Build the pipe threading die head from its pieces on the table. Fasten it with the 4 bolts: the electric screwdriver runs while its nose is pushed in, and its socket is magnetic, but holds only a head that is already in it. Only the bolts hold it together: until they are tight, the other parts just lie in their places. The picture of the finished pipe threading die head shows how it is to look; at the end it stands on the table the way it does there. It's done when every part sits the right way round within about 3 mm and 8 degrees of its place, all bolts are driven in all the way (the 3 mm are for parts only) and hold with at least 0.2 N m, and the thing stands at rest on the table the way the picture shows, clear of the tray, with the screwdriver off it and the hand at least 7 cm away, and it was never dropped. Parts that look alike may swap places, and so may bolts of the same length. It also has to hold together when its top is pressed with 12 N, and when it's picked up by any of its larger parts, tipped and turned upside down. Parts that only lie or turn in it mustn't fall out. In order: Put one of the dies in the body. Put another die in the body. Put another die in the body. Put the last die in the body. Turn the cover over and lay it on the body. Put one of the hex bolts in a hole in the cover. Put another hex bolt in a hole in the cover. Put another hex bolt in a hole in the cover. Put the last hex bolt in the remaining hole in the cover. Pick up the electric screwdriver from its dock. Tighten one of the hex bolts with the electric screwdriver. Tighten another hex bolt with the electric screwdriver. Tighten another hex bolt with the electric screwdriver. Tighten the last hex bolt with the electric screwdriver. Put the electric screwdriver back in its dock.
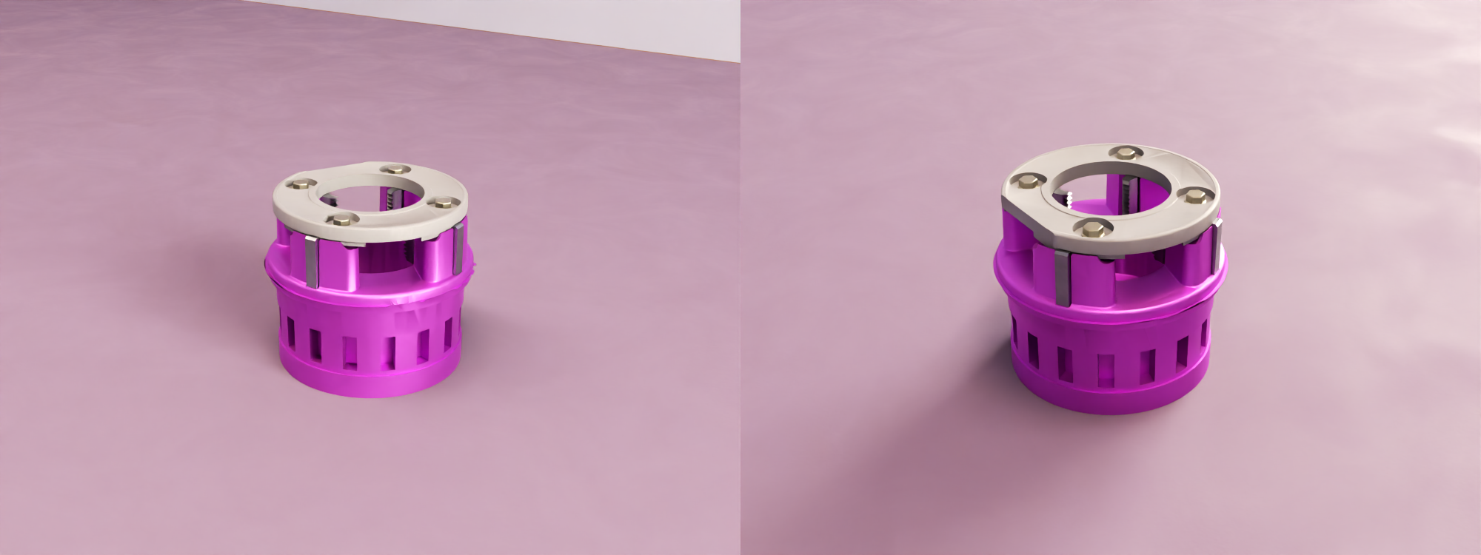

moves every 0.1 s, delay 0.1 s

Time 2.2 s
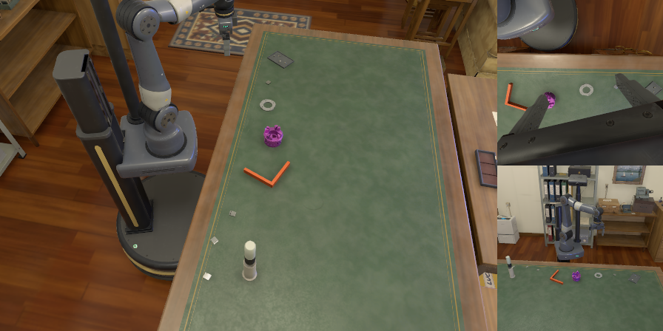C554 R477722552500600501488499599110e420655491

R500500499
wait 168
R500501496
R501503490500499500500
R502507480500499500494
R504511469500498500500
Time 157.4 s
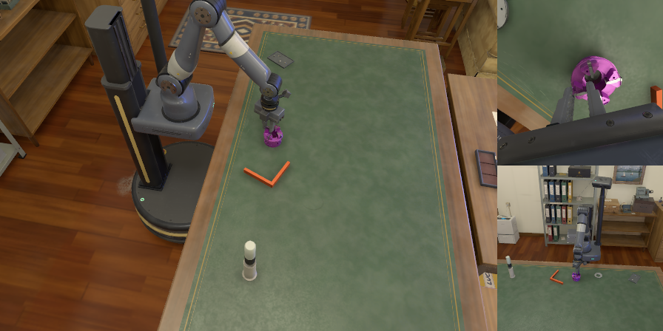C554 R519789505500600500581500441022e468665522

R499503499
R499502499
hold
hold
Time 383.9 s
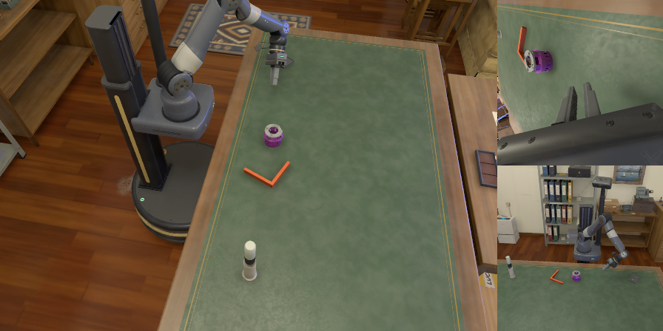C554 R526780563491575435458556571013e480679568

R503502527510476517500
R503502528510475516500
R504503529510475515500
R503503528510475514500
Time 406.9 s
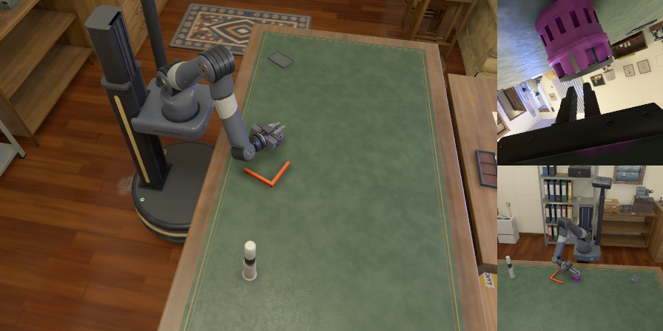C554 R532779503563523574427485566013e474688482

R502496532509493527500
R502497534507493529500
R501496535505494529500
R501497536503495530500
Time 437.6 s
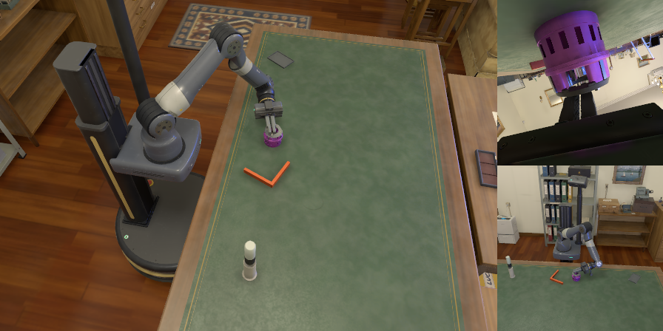C554 R523783494512521403599499512006e480698526

R501500499
R501500501
R500500502
R498500502
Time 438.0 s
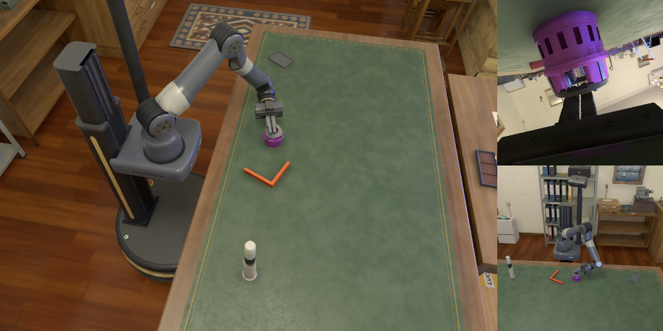C554 R523783494511520403599499511006e480698526

R497500501
R497500499
R498500497
R499500496
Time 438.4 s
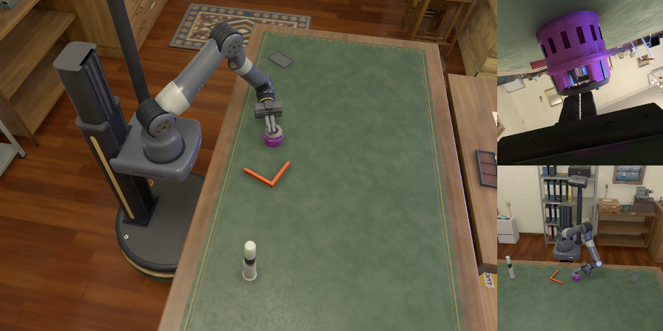C554 R522783494512521403599499512006e480698526

R501500496
R502500498
R502500501
R501500502
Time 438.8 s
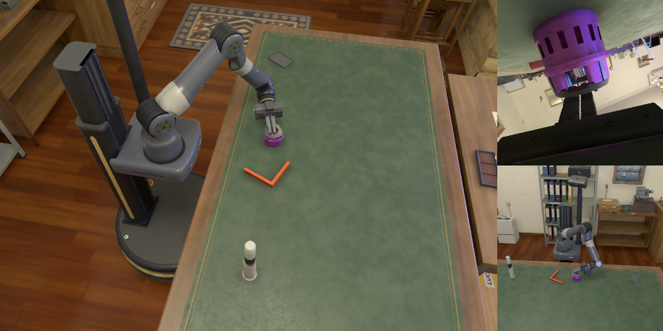C554 R523783494512521403599499512006e480698526

R499500503
R498500502
R496500501
R497500499
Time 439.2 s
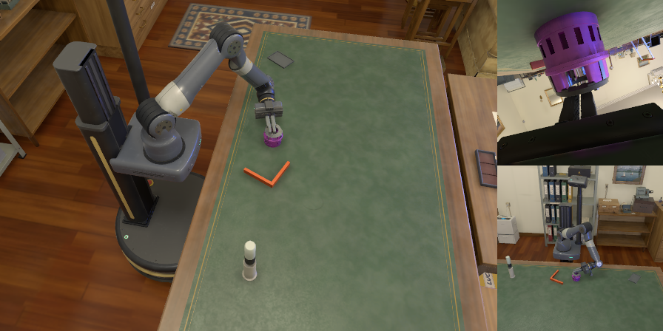C554 R523783495512520403599499512006e480698526

R500500498
R501501497
hold
hold
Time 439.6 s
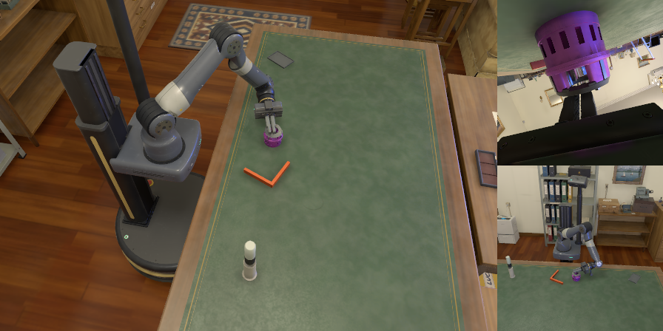C554 R523783494512520403599499512006e480698526

hold
hold
hold
hold
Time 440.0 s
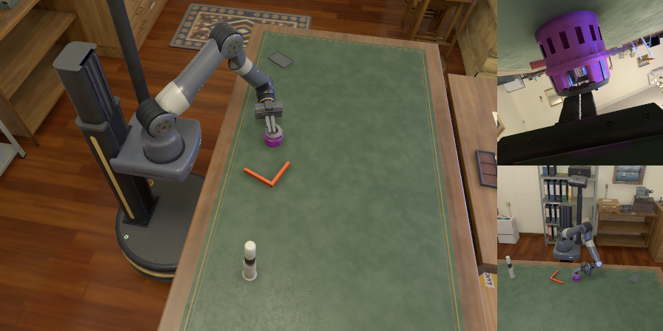C554 R523783494512520403599499512006e480698526

hold
R500500499
R500499499
R500497499
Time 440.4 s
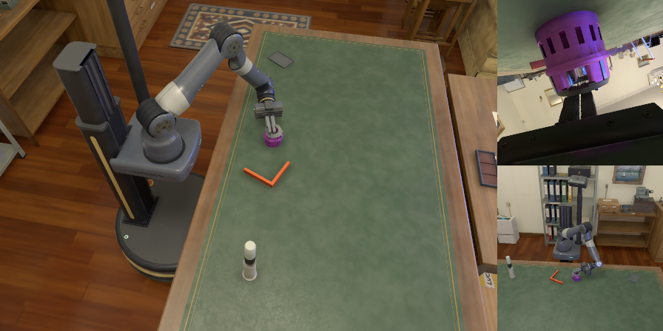C554 R523783494512521403599499512006e480698526

R500493499
R500490499
R499491499
R499493499
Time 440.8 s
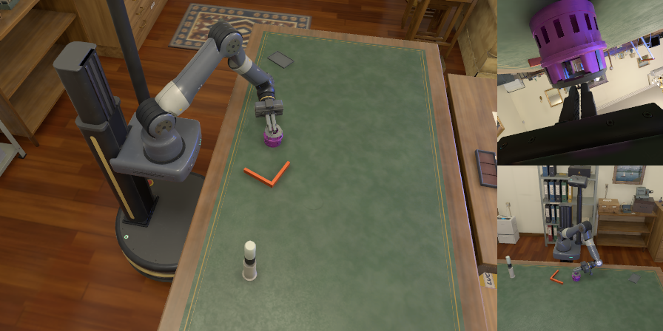C554 R523780494512521403599499512006e479696525

R499496500
hold
R499499499
hold
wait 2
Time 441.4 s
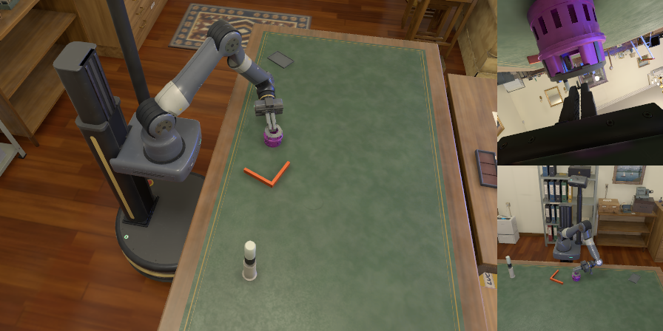C554 R523779494512521403599499512006e478695525

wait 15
R499500499
R499502499
R499505499
R499505499
R499505499
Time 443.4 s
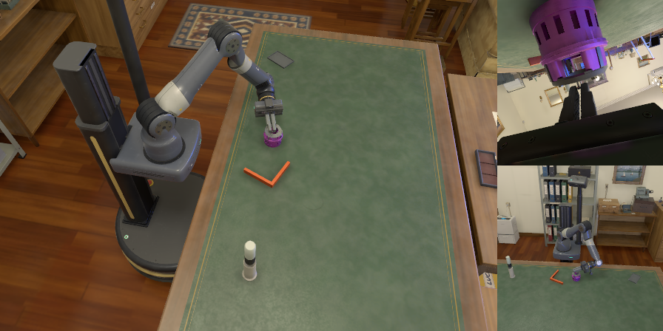C554 R523780494512521403599499512006e479696525

R499505499
R499504499
R499502500
R500501500
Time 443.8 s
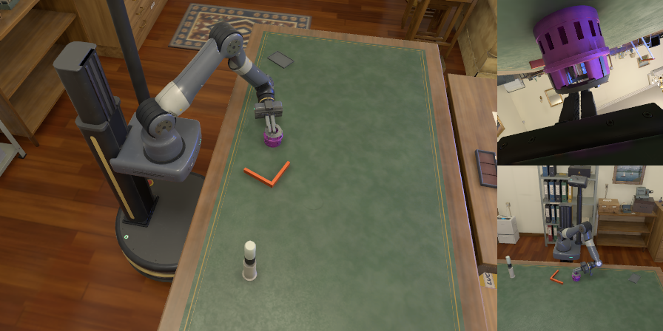C554 R523782494512521403599499512006e480697526

hold
R500500499
R499500500
hold
R498500499
hold
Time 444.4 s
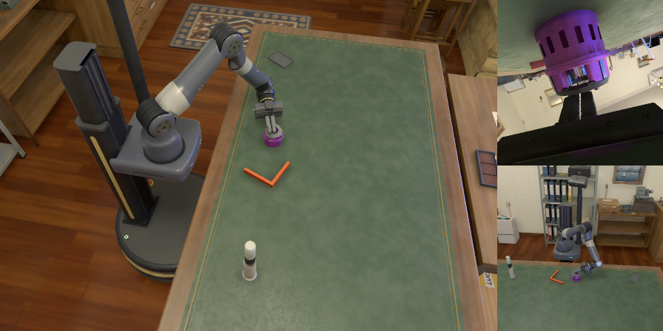C554 R523783494512521403599499512006e480698526

R499500498
hold
R500501498
R501501499
hold
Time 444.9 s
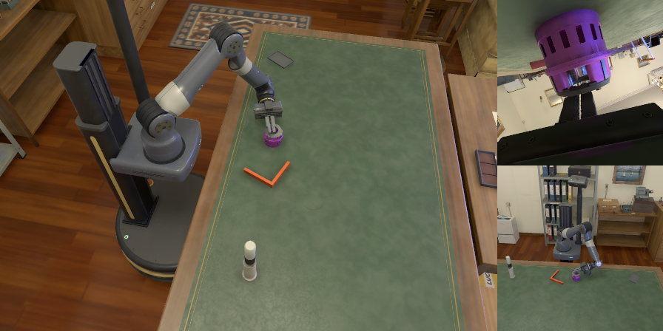C554 R523783494512520403599499512006e480698526

R500500501
hold
R498500501
R498500499
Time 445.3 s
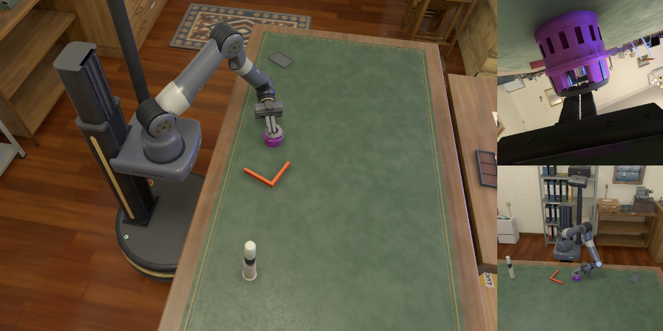C554 R523783494512520403599499512006e480698526

R498500498
R499500497
hold
hold
